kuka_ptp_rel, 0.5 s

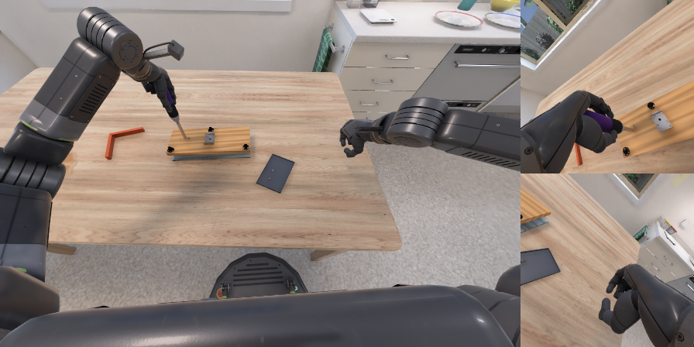R joints 110 73 -112 128 56 -62 65, 441 -286 143, 0 0 -100, 100 0 0, 2, tips 18 34 107, 18 60 108, 7 43 74, -10 40 66, -21 39 60. L joints 76 39 -50 92 48 -95 43, 592 245 214, -7 3 -100, -99 -13 7, 23, tips 16 -28 124, 24 -64 125, 6 -66 124, -10 -43 56, -22 -42 50. Torso joints 244. Base. Head -3 53. Camera 108 -5 558, 53 -4 -85, -6 -100 0

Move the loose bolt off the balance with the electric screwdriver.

R: GRIP(2.7)
L: PTP_REL {A1 0.09, A2 0.71, A3 0.45, A4 -0.80, A5 0.41, A6 0.49, A7 -1.32}
L: GRIP(7.9)
